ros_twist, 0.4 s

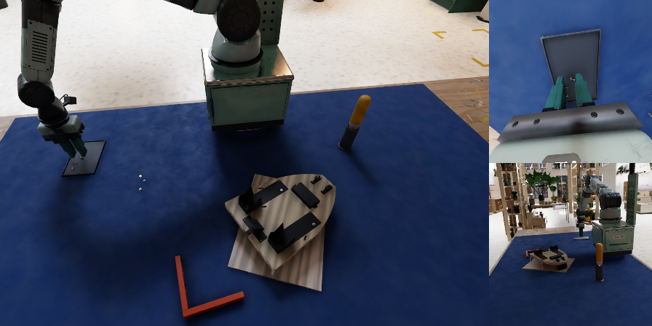R 103 -546 33, 2 0 -100, 0 100 0, 21. Camera 740 -129 633, -65 12 -75, 16 99 2

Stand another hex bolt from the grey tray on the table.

twist: {linear: {x: -0.005, y: -0.012, z: 0.011}, angular: {x: 0.01, y: -0.03, z: 1.37}}
gripper: {position: 0.015}
